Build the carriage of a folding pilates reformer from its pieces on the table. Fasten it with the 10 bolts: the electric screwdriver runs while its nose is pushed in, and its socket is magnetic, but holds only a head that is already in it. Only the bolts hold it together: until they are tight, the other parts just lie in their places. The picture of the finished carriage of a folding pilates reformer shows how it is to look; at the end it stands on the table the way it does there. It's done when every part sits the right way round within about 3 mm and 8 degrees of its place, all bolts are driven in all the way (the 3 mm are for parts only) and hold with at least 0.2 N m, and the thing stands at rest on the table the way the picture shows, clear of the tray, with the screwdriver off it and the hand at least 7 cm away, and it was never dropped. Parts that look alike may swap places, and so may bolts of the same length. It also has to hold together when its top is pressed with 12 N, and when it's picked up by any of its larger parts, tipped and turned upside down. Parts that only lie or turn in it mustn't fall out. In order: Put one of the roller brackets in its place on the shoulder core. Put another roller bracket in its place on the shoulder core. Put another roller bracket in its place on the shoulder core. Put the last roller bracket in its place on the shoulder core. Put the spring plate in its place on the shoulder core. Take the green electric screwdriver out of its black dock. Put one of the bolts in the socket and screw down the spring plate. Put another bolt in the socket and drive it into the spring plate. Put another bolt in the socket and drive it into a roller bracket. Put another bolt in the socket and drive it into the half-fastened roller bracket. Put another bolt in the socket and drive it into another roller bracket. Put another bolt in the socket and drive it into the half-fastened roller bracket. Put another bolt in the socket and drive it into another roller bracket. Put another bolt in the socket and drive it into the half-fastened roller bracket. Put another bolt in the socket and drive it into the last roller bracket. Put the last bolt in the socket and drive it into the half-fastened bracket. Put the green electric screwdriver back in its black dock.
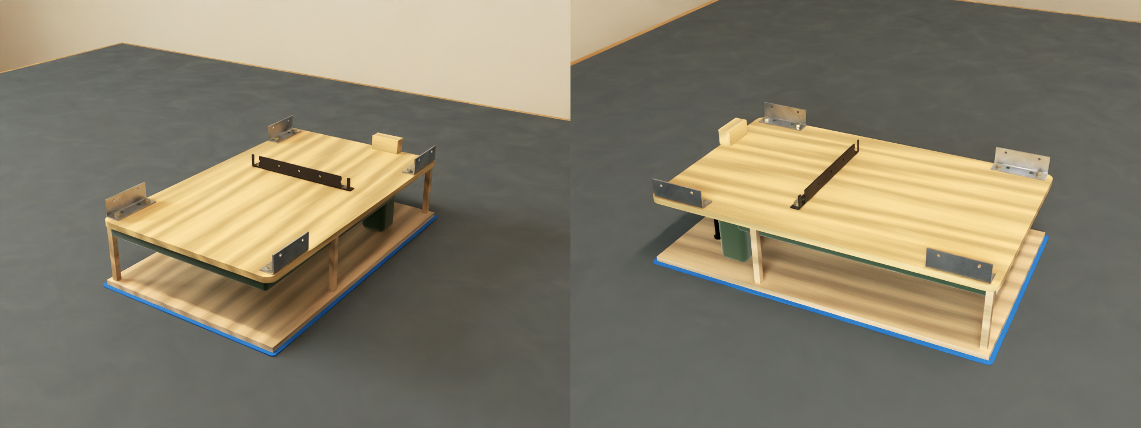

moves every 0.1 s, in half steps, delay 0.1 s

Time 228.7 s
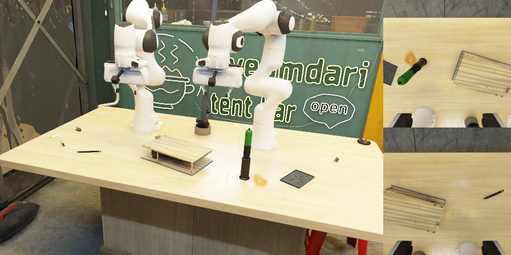C520 R434593602500600499405500530080e435518719 L530588580500600500405500530080e602517674

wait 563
R500500500500500500496
R496502501
R491506505500498500485
R481514511500496500500
R469520515500492500483
R455530523500490500500
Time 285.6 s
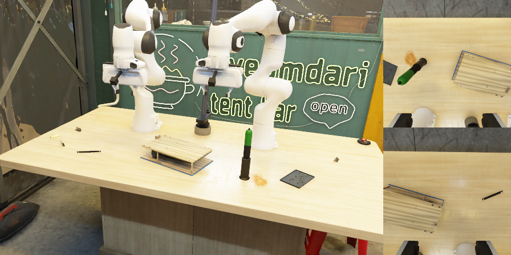C520 R432595603500600499404500528065e435517720 L530588580500600500405500530080e602517674

R443540531500486500479
R431546540500484500500
R426546544500484500486
R423548547500484500500
R423552545500482500496
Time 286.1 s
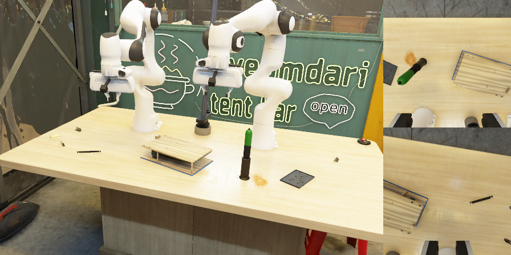C520 R416605611500600500401500516020e434517724 L530588580500600500405500530080e602517675

R420556544500482500500
R422556543500482500500
R422556543499482503500
R422552543499484503500
R422550543500484500500
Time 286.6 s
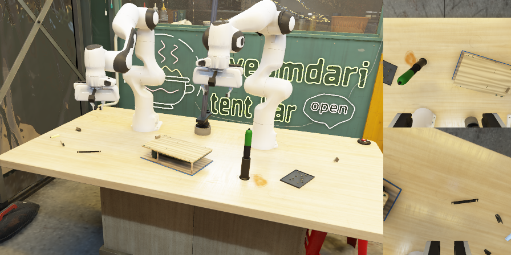C520 R393621624500600499400500496016e431517724 L530588580500600500405500530080e602517675

R422552543500482500500
R424556542500482500500
R423556545501484502500
R421556546501484502500
R421556546498482501500
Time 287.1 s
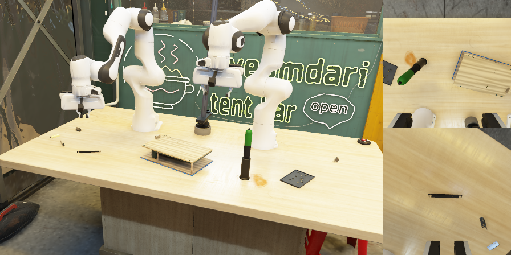C520 R374634634501600500402501481016e425518718 L530588580500600500405500530080e602517675

R422556543498482501500
R423552540501484502500
R423552540501484502500
R422552543500482500500
R424554542500484500500
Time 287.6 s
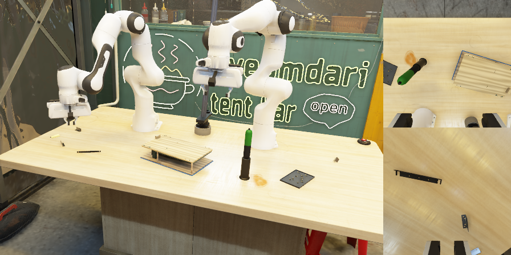C520 R353648645500600500406500465016e417522708 L530588580500600500405500530080e602517675

R429552538499484503500
R439552532499486503500
R450552527500490500500
R464546519500494500500
R477538513501496502500
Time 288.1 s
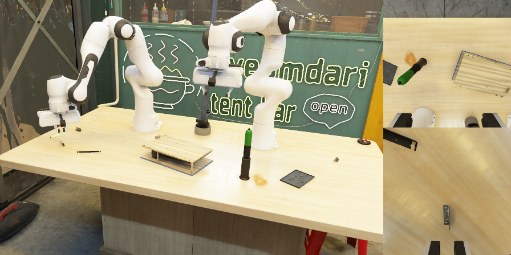C520 R336662655501600500412500452016e405530698 L530588580500600500405500530080e602517675

R487526505499496503500
R494520502
R498510501
hold
R500500500
